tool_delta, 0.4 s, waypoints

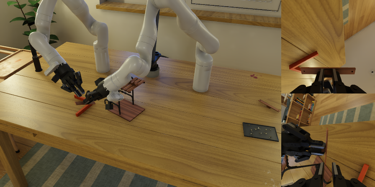R -302 656 981, 61 67 -43, -73 68 3, 17. L -244 670 925, -74 65 16, -56 -47 -68, 17. Camera 814, 0 57 82, 100 1 0

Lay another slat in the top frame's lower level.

R478523438469479457500 L471470507519516565483
